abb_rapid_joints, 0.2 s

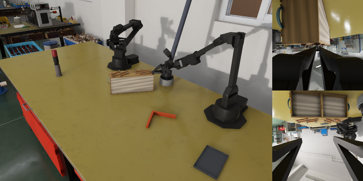R joints 12 -60 158 72 55 -88, 197 -277 222, 35 88 -32, -93 37 -2, 66. L joints 94 6 125 -103 42 122, 158 12 144, 60 -70 -38, 78 62 9, 6. Camera 1002 781 664, -58 -64 -50, -74 67 1
T_ROB_R: MoveAbsJ [12.1,-60.1,158.0,72.4,55.4,-87.8], vmax, fine, tool0;
T_ROB_R: g_MoveTo 66.0;
T_ROB_L: MoveAbsJ [94.4,6.1,125.3,-102.7,41.9,122.2], vmax, fine, tool0;
T_ROB_L: g_MoveTo 6.1;

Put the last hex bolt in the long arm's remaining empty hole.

T_ROB_L: MoveAbsJ [94.2,6.4,125.3,-102.9,41.9,122.5], vmax, fine, tool0;
T_ROB_L: g_MoveTo 0.0;
